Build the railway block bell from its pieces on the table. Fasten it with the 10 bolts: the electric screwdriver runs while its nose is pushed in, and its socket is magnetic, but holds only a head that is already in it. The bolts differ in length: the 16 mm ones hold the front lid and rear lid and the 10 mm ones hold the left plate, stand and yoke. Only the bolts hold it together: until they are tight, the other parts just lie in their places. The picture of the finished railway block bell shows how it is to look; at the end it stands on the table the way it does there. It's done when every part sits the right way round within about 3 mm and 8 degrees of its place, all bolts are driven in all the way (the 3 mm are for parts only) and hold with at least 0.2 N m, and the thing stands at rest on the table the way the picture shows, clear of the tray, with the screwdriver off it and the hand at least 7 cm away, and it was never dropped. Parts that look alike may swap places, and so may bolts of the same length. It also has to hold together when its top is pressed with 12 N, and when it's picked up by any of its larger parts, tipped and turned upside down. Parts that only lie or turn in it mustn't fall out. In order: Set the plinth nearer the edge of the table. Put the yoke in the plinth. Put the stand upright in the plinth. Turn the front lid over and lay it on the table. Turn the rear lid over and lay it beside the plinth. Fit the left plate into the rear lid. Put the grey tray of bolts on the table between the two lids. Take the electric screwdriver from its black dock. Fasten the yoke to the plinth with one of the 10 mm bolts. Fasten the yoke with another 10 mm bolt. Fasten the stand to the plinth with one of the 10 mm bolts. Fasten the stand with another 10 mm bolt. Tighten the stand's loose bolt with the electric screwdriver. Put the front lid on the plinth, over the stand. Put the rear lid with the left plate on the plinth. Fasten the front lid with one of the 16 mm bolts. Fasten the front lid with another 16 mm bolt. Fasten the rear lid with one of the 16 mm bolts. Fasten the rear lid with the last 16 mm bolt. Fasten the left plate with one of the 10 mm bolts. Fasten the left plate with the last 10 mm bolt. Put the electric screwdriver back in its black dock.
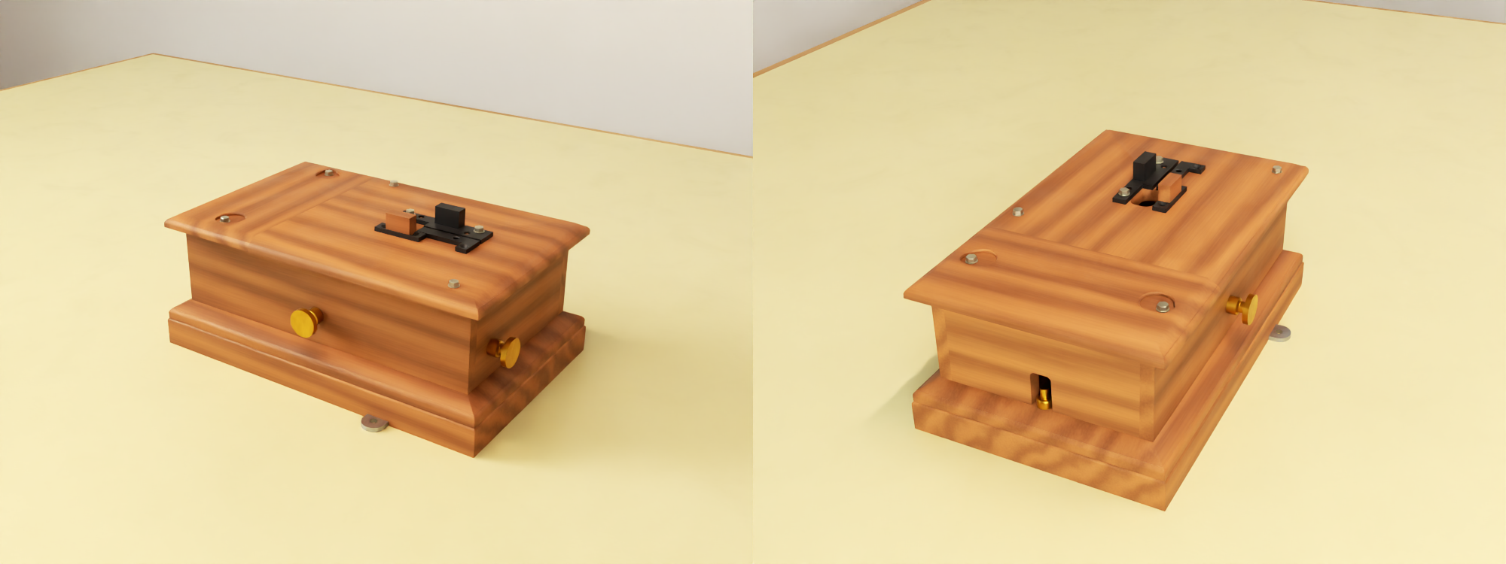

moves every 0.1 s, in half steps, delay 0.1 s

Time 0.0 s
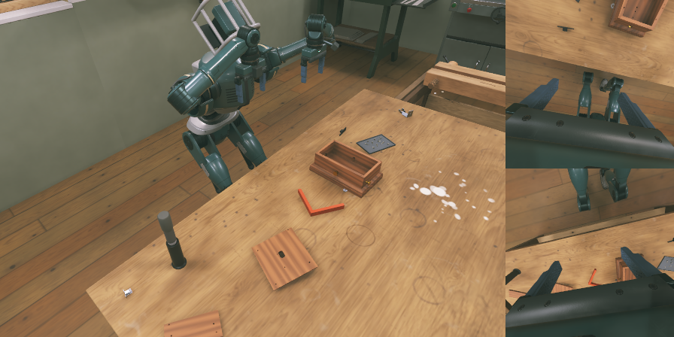C540 R491646525500600500568500573110e436625487 L555652574500600500431500428110e576631637

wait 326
B503498500
B510491500
B519482500
B525476500
B527475500
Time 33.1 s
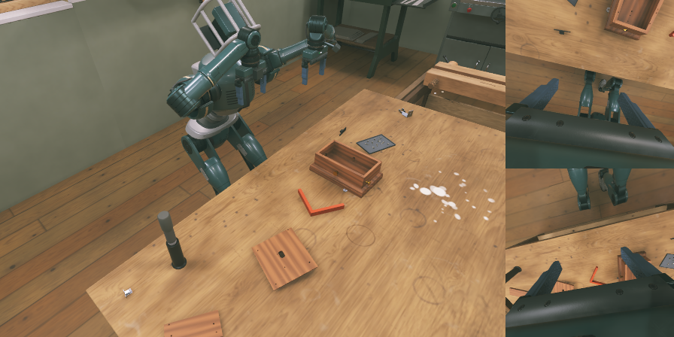C540 R491645518500600500568500573110e436625482 L555652567500600500431500428110e577631632

B523478500
B515486500
hold
hold
hold
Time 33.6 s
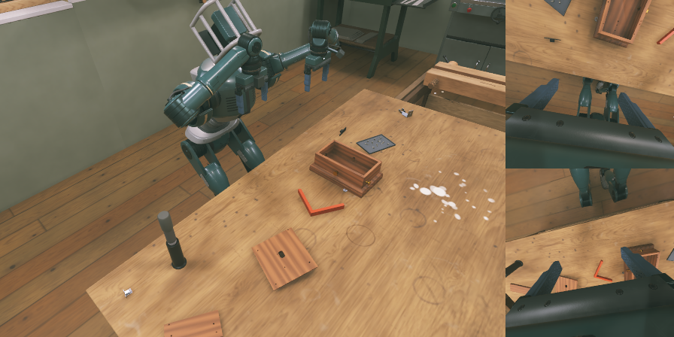C540 R492646506500600501568500573110e437625468 L556652555500600500431500428110e578631618

hold
hold
hold
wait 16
L501502498500500500497
L505508494
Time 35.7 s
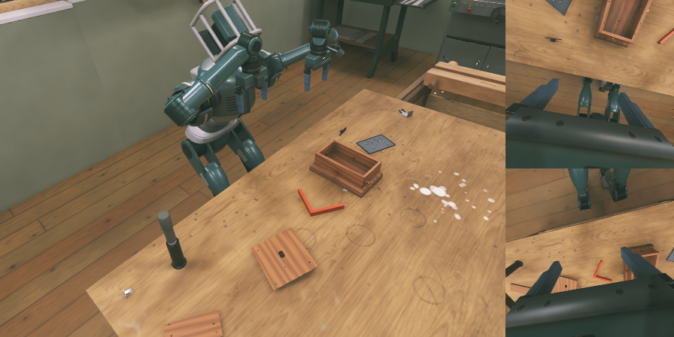C540 R492646507500600500568500573110e437625469 L556652555500600500431500428110e577631619

L514516484500500500490e498496499
L527532470e496490500
L536546459500502500486e494488495
L545558448e496490485
L552564442498502499482
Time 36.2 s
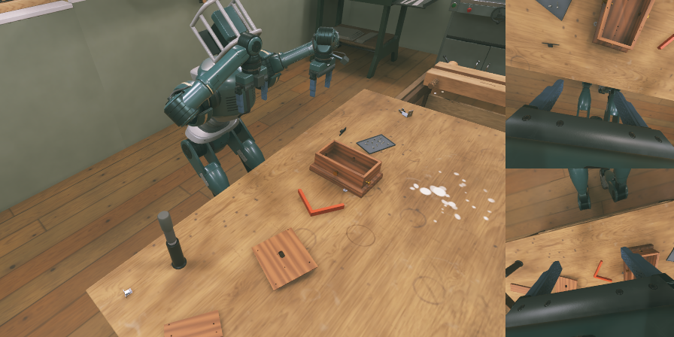C540 R492646507500600500568500573110e437625469 L561659550500600500431500428089e577630618

L556568440
L556570440500502500482e505526456
L556568440
L556568440499502497482
L554570439
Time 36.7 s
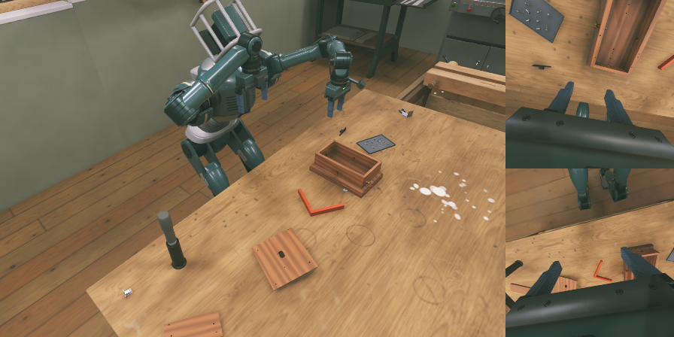C540 R492646507500600500568500573110e437625469 L575676534500600501430500429057e578634608

L554570439498502499486
L551568442
L545564450498502499496
L531556466
L517548481
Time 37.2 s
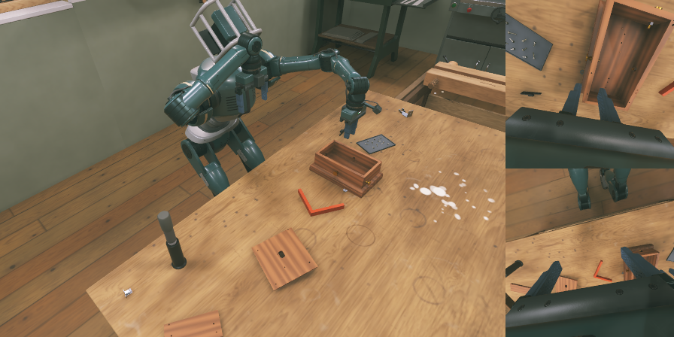C540 R492646507500600500568500573110e437625469 L589694519500600500428500430031e576644593

L507536490
L502522496
L501510498
L500504500500500500503
hold
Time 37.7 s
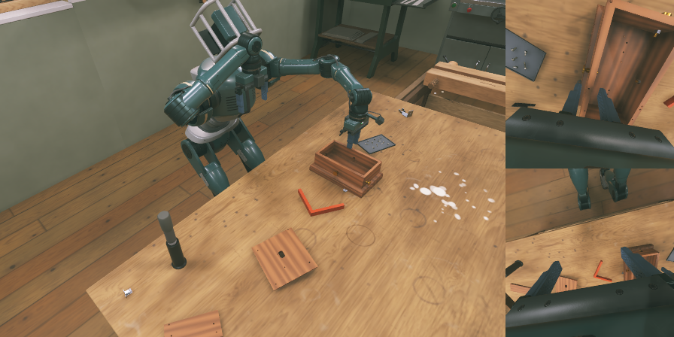C540 R492646507500600500568500573110e437625469 L591702517501600500428500430031e576648591

L500500500500500500496
hold
hold
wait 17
L498508499
L499518502
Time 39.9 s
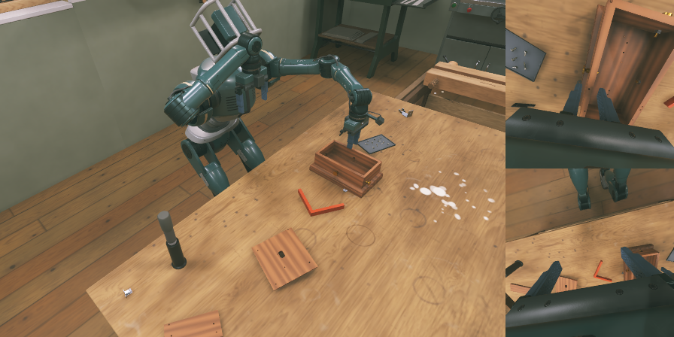C540 R492646507500600500568500573110e437625469 L591702517501600500428500430029e576648591

L499534502
L499546502
L500552500
L502550501
L500538500
